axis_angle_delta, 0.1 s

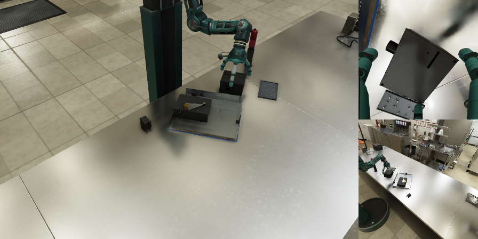R 441 20 82, -1 -1 -100, -49 87 -1, 148, tips 0 -84 153, 73 42 152, -73 42 152. Base. Camera 1154 -1002 932, -54 48 -69, 67 74 0

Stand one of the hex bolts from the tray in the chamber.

position: 0.0 0.0 1.9; gripper: 14.7; thumb: 0.0 0.0 0.0; index: 0.0 0.0 0.0; middle: 0.0 0.0 0.0
base: 0.0 0.0 0.0
